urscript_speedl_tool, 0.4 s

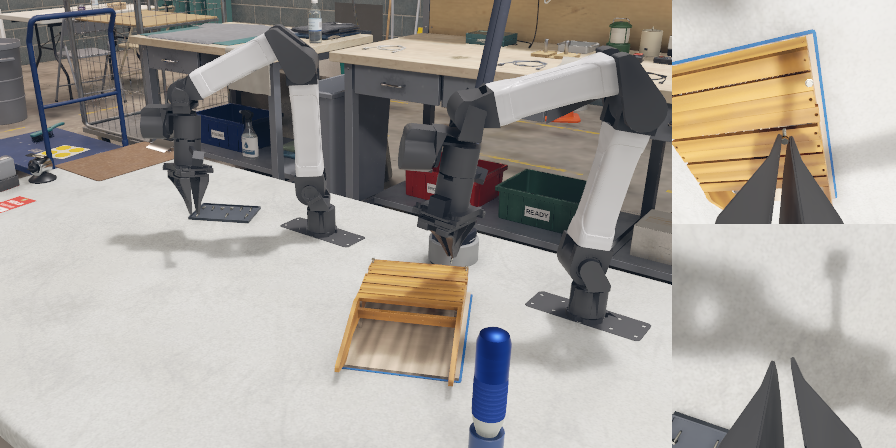R -308 536 1392, -4 98 -21, -88 -14 -46, 13. L 190 503 1092, -14 99 -2, 78 10 -61, 6. Camera 618, -1 38 92, 100 2 0

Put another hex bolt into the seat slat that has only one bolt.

speedl(in_tool([-0.201, -0.099, 0.001, 0.02, -0.29, 0.62]), a=5) # right
rq_move(224) # right
speedl(in_tool([0.030, 0.041, 0.019, -0.10, 0.13, 0.05]), a=5) # left
rq_move(248) # left
